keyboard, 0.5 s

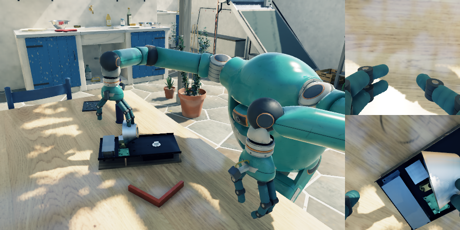R -226 451 999, -2 100 4, 94 3 -33, 122, tips 0 -66 145, 12 74 143, -12 71 145. L 193 456 527, -1 100 0, -53 -1 85, 36, tips 0 27 146, 12 -26 146, -12 -26 146. Base. Camera 590, 1 39 92, 100 -1 0

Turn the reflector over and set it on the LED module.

R> a50 r1 w7 k2 l2 x12 index 0 -6 1 middle 0 -1 0
